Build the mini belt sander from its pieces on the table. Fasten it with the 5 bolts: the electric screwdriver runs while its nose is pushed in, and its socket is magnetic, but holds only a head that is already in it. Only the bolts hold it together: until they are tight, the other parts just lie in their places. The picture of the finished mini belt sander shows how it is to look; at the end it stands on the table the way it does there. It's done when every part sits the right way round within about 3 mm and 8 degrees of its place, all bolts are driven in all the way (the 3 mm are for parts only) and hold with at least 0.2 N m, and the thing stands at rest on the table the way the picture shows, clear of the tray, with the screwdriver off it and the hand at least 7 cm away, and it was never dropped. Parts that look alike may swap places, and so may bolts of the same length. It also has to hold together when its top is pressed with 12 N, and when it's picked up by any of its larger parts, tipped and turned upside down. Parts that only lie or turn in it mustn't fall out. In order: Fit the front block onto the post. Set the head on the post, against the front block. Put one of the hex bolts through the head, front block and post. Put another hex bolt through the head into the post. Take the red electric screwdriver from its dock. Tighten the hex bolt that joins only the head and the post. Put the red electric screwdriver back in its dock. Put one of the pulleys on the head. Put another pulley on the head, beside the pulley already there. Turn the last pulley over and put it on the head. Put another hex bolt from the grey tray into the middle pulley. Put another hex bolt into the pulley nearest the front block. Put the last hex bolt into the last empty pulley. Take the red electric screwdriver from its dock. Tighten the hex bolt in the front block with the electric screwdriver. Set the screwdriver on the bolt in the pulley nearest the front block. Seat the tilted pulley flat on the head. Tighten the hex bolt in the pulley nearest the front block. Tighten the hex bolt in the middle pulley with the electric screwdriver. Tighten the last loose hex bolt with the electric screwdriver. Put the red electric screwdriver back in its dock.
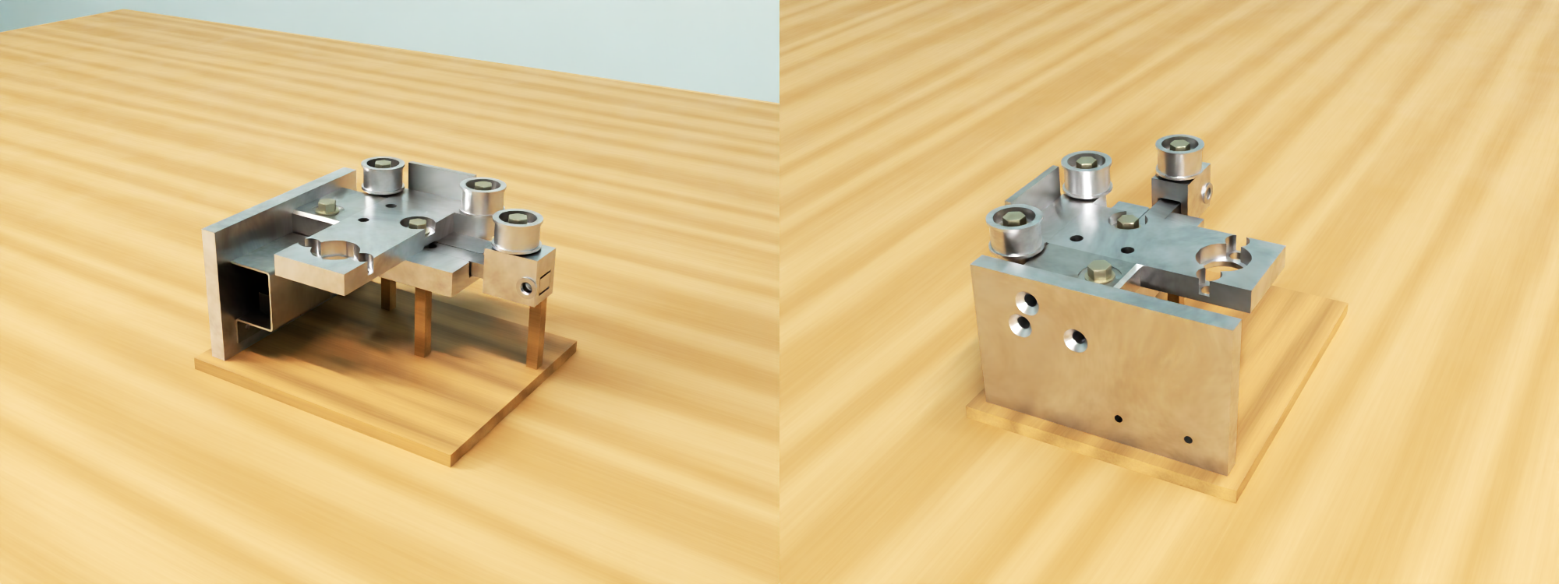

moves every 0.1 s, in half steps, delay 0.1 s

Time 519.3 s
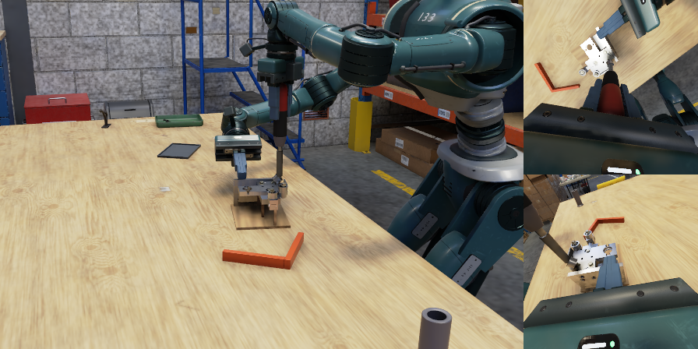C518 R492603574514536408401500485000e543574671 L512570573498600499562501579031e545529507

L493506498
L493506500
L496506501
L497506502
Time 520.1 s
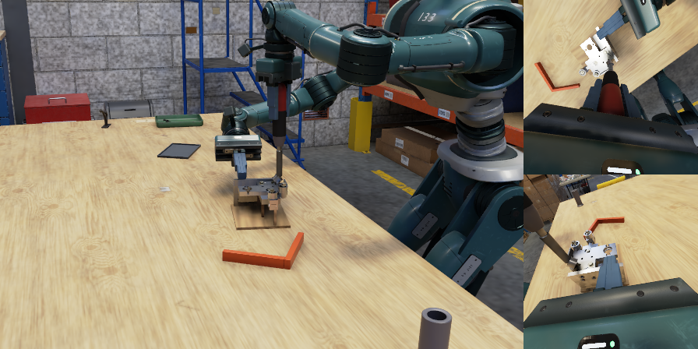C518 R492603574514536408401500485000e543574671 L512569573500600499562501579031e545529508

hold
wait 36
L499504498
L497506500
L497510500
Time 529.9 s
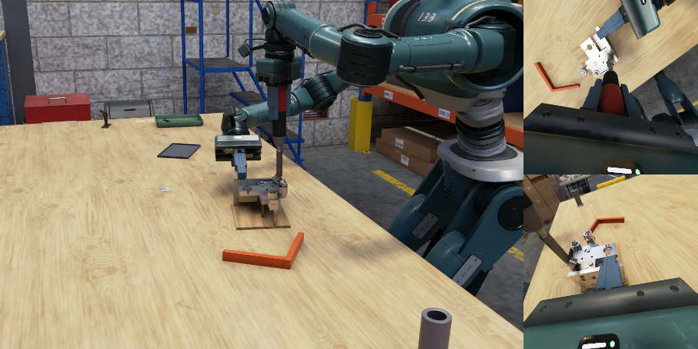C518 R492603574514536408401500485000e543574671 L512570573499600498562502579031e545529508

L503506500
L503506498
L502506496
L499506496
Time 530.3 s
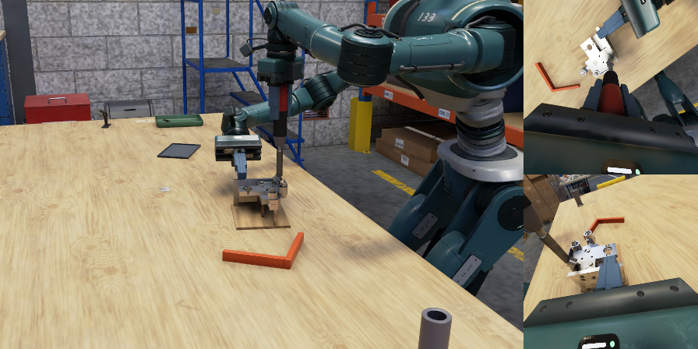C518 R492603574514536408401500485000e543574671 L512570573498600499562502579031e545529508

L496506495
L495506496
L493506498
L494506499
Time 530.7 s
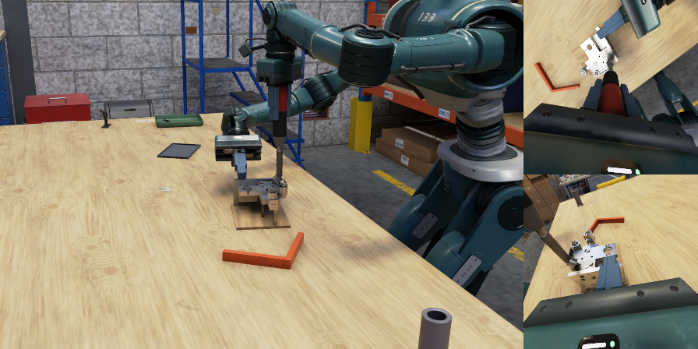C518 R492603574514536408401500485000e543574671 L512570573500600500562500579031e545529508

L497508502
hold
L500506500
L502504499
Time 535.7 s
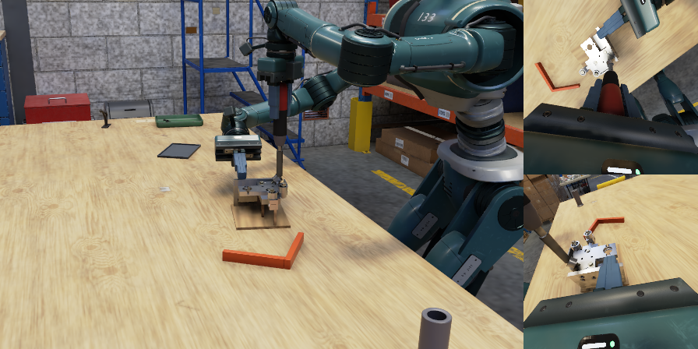C518 R492603574514536408401500485000e543574671 L512569573499600499562501579031e545529507

hold
L500502497
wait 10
L500504500
hold
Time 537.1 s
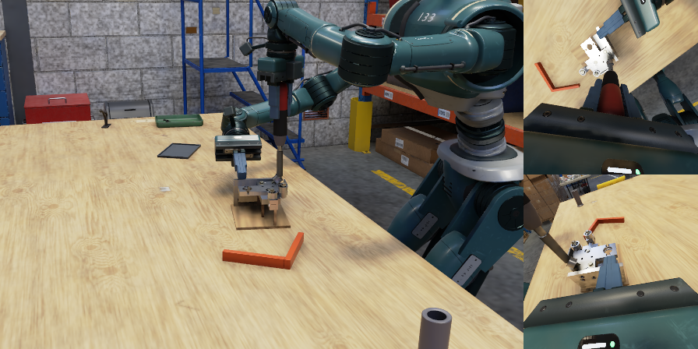C518 R492603574514536408401500485000e543574671 L512569573499600499562501579031e545529507

L501502502
hold
hold
L501504502
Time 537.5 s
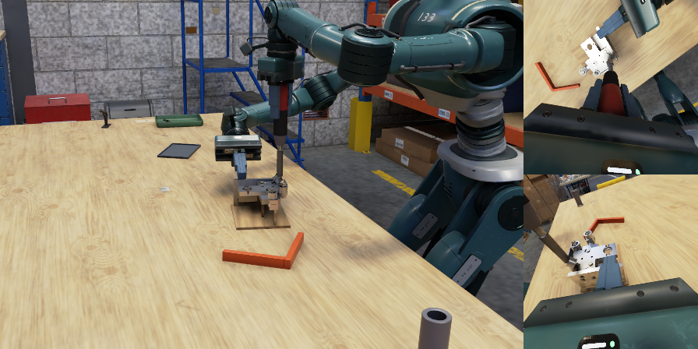C518 R492603574514536408401501485000e543574671 L513569573498600499562502579031e545529508

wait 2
L500502500
hold
Le500512503
Re501502502
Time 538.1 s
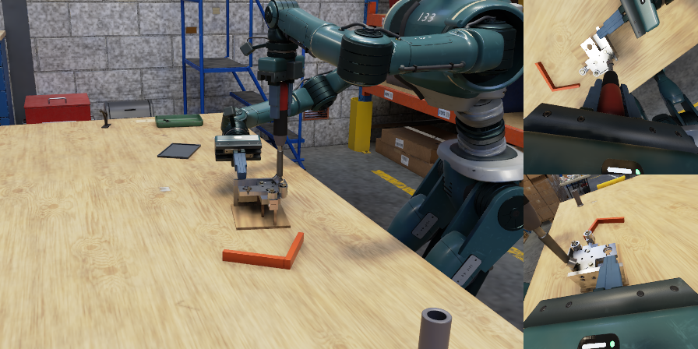C518 R492603574514536408401500485000e543573671 L513569573498600499562502579031e545529508

Le498506501
hold
hold
L499502498
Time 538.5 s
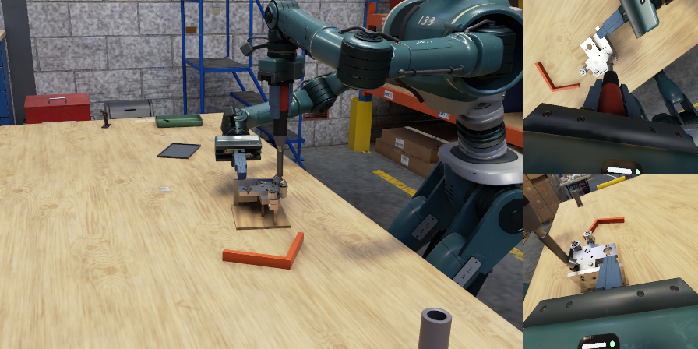C518 R492603574514536408401501485000e543575672 L513569573498600499562502579031e545530508

L496502498
hold
L496504498
L498502497
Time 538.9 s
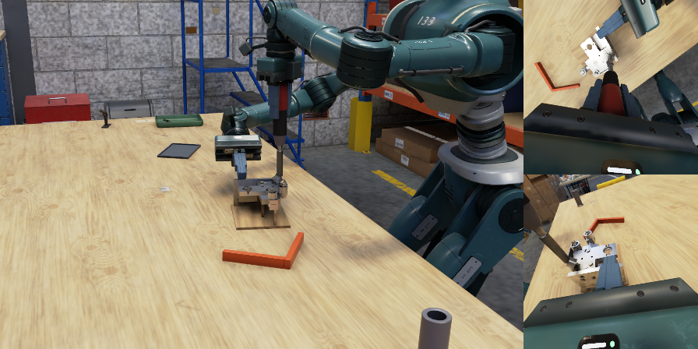C518 R492603574514536408401500485000e543575672 L512569573499600499562501579031e545530508

L495502496
hold
hold
hold
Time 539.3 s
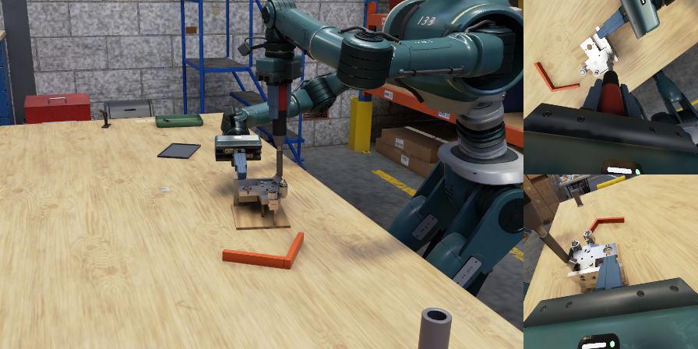C518 R492603574514536408401500485000e543575672 L512569573500600500562500579031e545530508

hold
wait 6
L497502500
L498502501
hold
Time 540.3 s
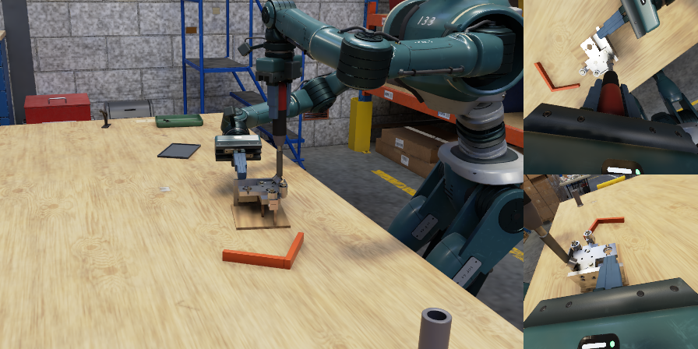C518 R492603574514536408401500485000e543575672 L512569573500600499562501579031e545530508

L500502503
L498502504
L498502504
hold
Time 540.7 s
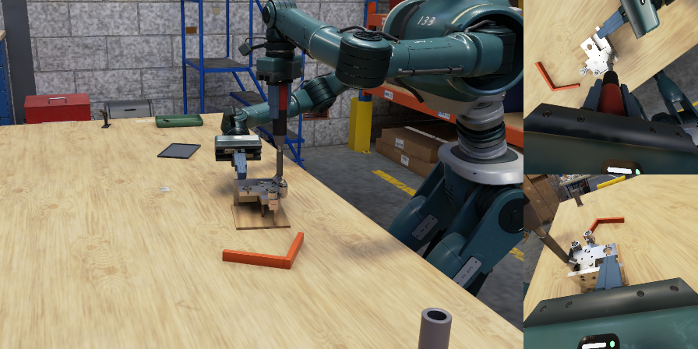C518 R492603574514536408401500485000e543575672 L512569573500600498562502579031e545530509

hold
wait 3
Le500514500
hold
hold
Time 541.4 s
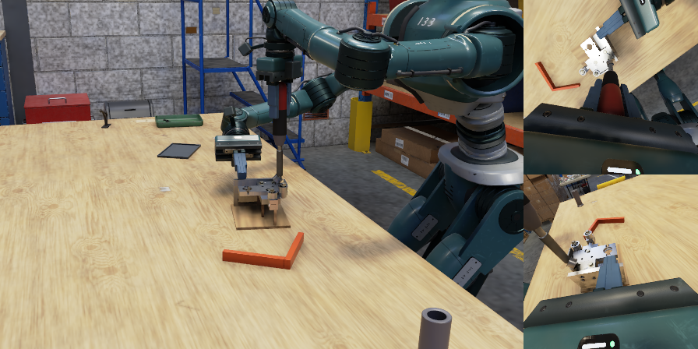C518 R492603574514536408401501485000e543576672 L512569573500600498562502579031e544532509

L498506501
L499510498
L499510498
L498510497
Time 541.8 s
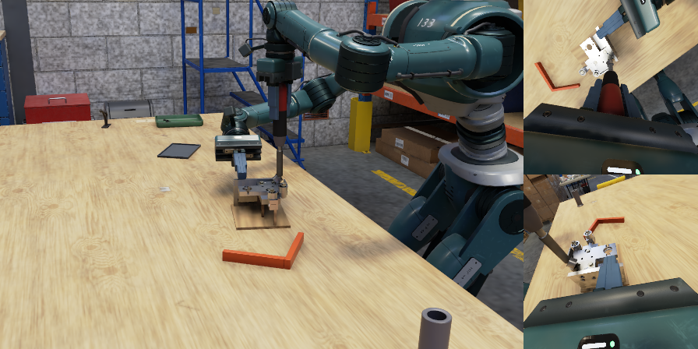C518 R492603574514536408401500485000e543576672 L512570573499600499562501579031e545532509

L499510498
L499512498
hold
L499512498
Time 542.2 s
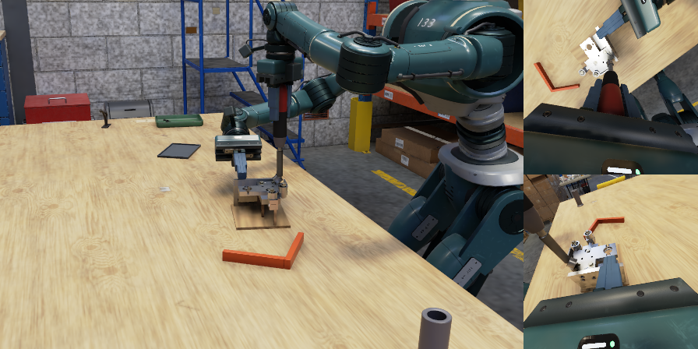C518 R492603574514536408401500485000e543576672 L512570573499600499562501579031e545532508

hold
L497514500
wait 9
L499512498
hold
hold
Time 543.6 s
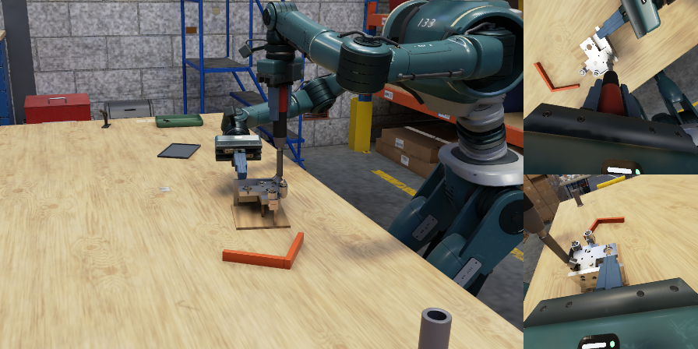C518 R492603574514536408401500485000e543576672 L512570573499600499562501579031e545532508

Le500516500
Re501500502
L497514500
L497504500
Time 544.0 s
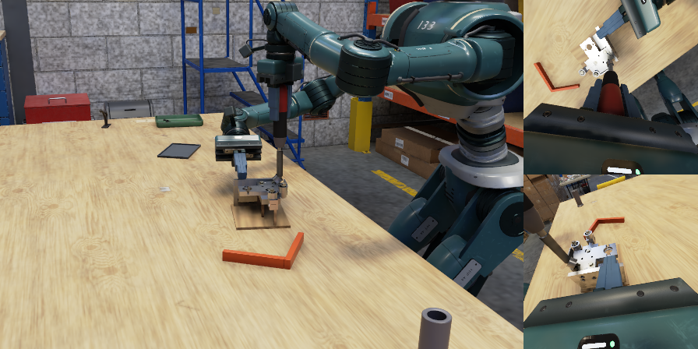C518 R492603574514536408401501485000e543576672 L512570573499600499562501579031e545533508

L499488498e500480497
L499484498e502468496
Re501502502 L499494498
L498502501e502484496
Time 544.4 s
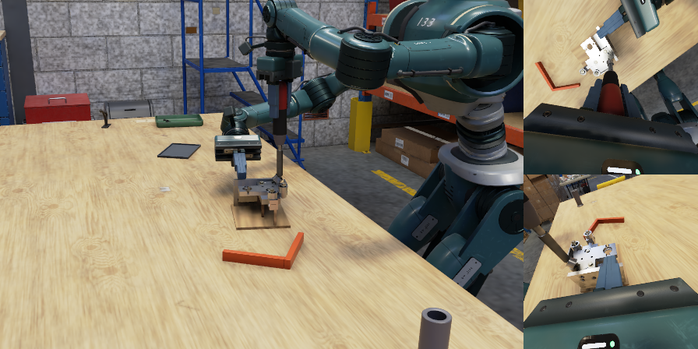C518 R492603574514536408401501485000e543575672 L512568573499600499562501579031e545529508

Re500504503 L498510501
L498508501e502484496
Re498508504 L502508499
Le502492499
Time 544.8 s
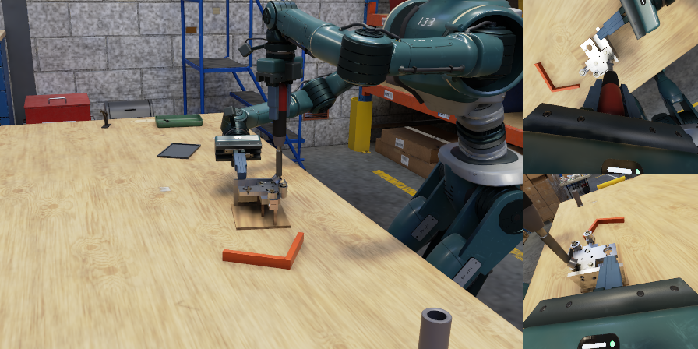C518 R492603574514537408401501485000e543575671 L512569573499600499562502579031e545527508

L500504500
L499498498
hold
hold
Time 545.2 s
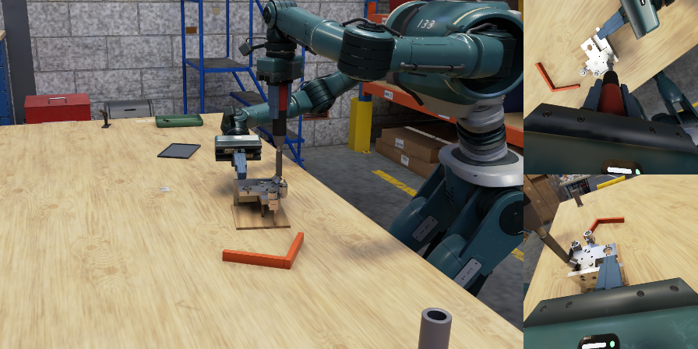C518 R492603574514536408401501485000e543576672 L512569573499600499562501579031e545527507

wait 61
L500504500
L498508501
hold
L500508503
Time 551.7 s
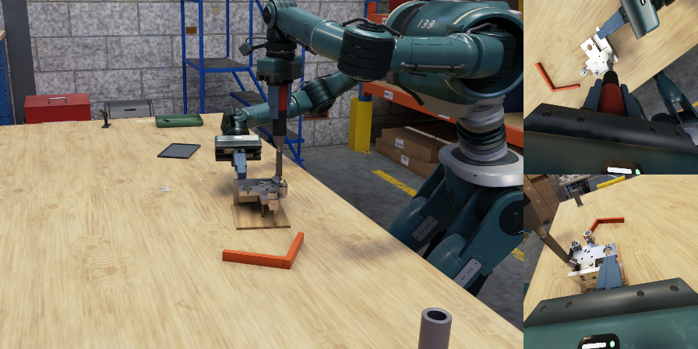C518 R492603574514536408401501485000e543576672 L512569573499600499562502579031e545527508

L502506503
L504506502
L503504498
L504506495
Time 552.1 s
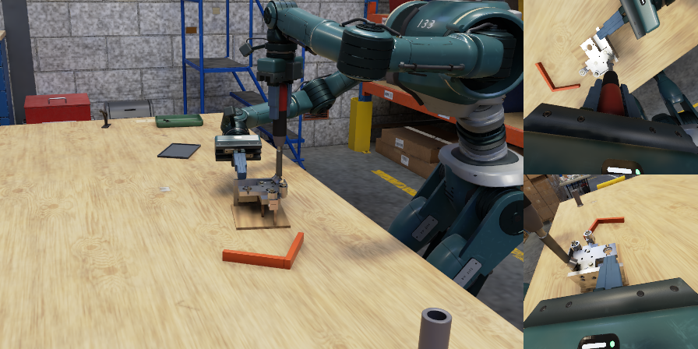C518 R492603574514536408401501485000e543576672 L512569573498600498562503579031e545527508

L502506493
L498506494
L496506495
L493506498
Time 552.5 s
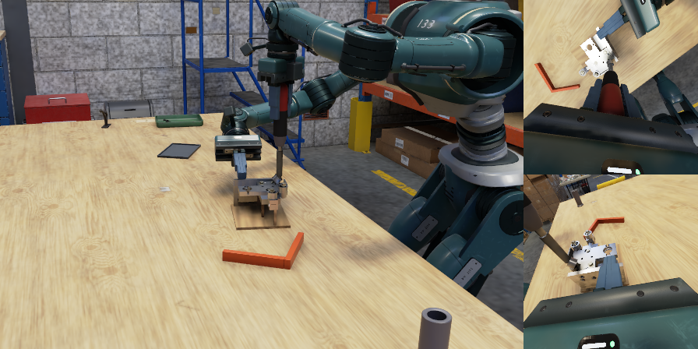C518 R492603574514536408401501485000e543576672 L512569573498600500562501579031e546527507

L494506499
L497506502
hold
L500506500
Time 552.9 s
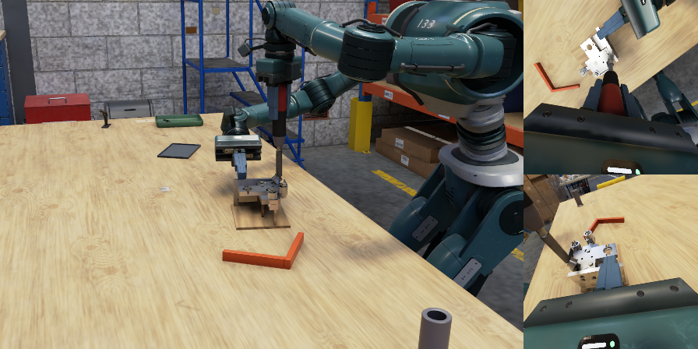C518 R492603574514536408401501485000e543576672 L512569573500600499562501579031e545527508

L502504499
L500500500
hold
L499500498
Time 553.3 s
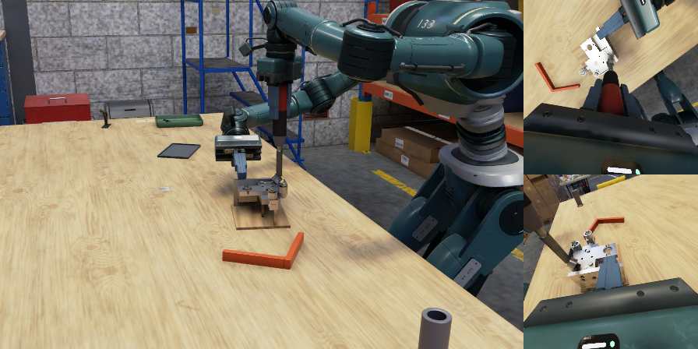C518 R492603574514536408401501485000e543576672 L512569573499600499562502579031e545527508

L499502498
hold
hold
hold
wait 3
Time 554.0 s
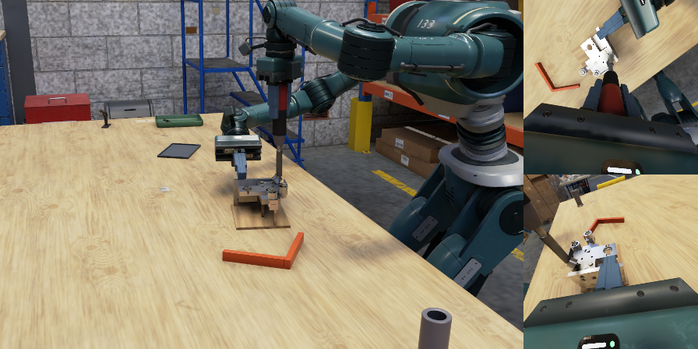C518 R492603574514536408401501485000e543576672 L512569573499600499562501579031e545527508

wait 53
L497506500
L497508500
L498508501
L500508503
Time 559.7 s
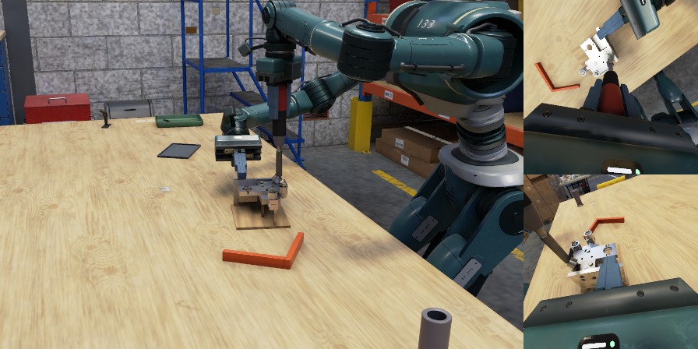C518 R492603574514536408401501485000e543576672 L512569573499600499562501579031e545527508

L501506502
L504506499
L503506498
L502506496
